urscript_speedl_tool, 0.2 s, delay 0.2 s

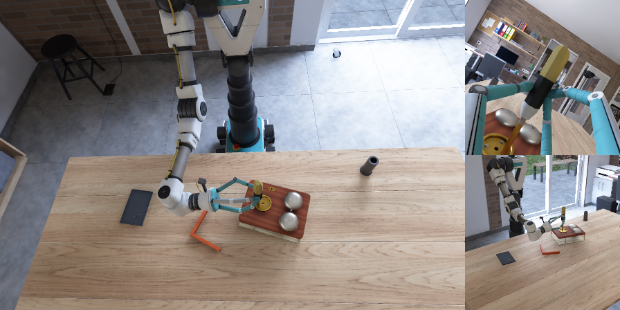R 8 839 326, 97 -24 -1, -2 -2 -100, 19, tips 0 -23 198, 4 12 195, -4 12 195. Base. Camera 1808, -8 86 50, 100 9 0

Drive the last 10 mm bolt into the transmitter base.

speedl(in_tool([0.007, -0.001, 0.003, 0.00, 0.00, 0.00]), a=5)
rq_move(227)
set_thumb([0.000, 0.000, 0.000])
set_index([0.000, 0.000, 0.000])
set_middle([0.000, 0.000, 0.000])
set_base([0.000, 0.000, 0.00])
